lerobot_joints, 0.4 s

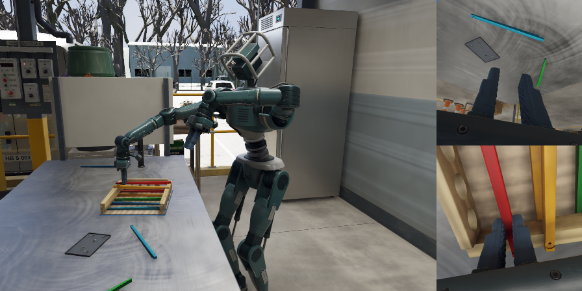R joints 76 25 -102 37 -83 69 -135, 612 -299 831, 1 0 -100, 54 84 1, 10. L joints 114 48 -107 111 -103 71 -115, 530 200 1105, 52 0 -86, 1 100 0, 24. Torso joints 440. Base. Camera 1164 1235 1387, -59 -78 -22, -80 60 1
{"right_j1.pos": 76.3, "right_j2.pos": 24.7, "right_j3.pos": -101.8, "right_j4.pos": 37.0, "right_j5.pos": -83.5, "right_j6.pos": 69.2, "right_j7.pos": -134.7, "right_grip.pos": 9, "left_j1.pos": 114.1, "left_j2.pos": 48.4, "left_j3.pos": -107.1, "left_j4.pos": 110.9, "left_j5.pos": -102.7, "left_j6.pos": 71.1, "left_j7.pos": -115.2, "left_grip.pos": 22, "t1.pos": 439.5, "forward.pos": 0.0, "left.pos": 0.0, "turn_left.pos": 0.0}

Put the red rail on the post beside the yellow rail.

{"right_j1.pos": 75.8, "right_j2.pos": 24.4, "right_j3.pos": -101.8, "right_j4.pos": 36.5, "right_j5.pos": -83.7, "right_j6.pos": 68.4, "right_j7.pos": -134.9, "right_grip.pos": 0, "left_j1.pos": 114.1, "left_j2.pos": 48.4, "left_j3.pos": -107.1, "left_j4.pos": 110.9, "left_j5.pos": -102.7, "left_j6.pos": 71.1, "left_j7.pos": -115.2, "left_grip.pos": 22, "t1.pos": 439.5, "forward.pos": -0.2, "left.pos": -0.1, "turn_left.pos": 0.0}
